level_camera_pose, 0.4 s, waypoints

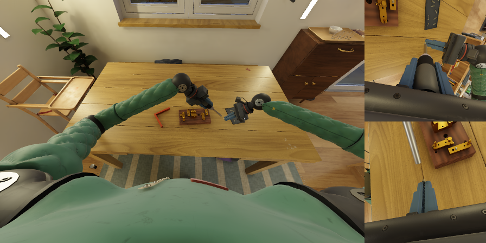R 282 644 436, -62 78 3, 5 0 100, 2. L 142 520 441, 71 71 -3, 71 -71 -3, 31. Camera 763, 0 84 54, 100 0 0
R570661359438578503505500600002 L536630360571571497571429497031

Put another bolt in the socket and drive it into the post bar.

R570661359438578503505500600000 L536631360571571497571429497021
